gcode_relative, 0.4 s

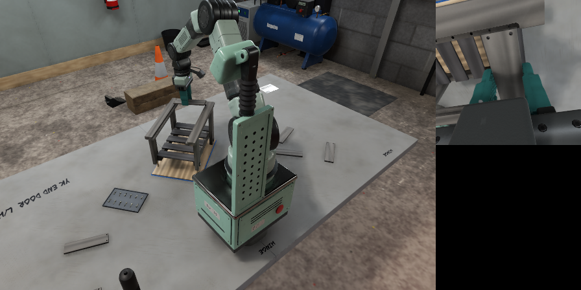R 515 -131 991, -5 -3 -100, 62 -78 0, 37. Camera -491 473 1644, 63 -48 -61, -62 -79 -2

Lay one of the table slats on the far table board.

G91 G1 X0.3 Y0.4 Z-9.6 A0.0 B0.0 C0.5 S0.1
